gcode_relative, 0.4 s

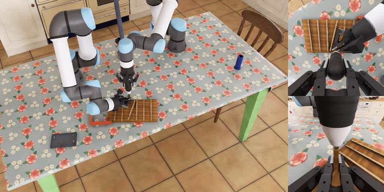R 459 -160 815, -26 87 -41, 96 28 -1, 9. L 458 -152 952, 4 -2 -100, -42 -91 0, 35. Camera 1603 -565 2151, -62 28 -73, 42 91 -1

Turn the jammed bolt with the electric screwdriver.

T1 G91 G1 X0.2 Y0.2 Z0.0 A-0.1 B0.4 C7.6 S0.1
T2 G91 G1 X-0.1 Y-0.1 Z0.0 A0.0 B0.0 C0.0 S25.3
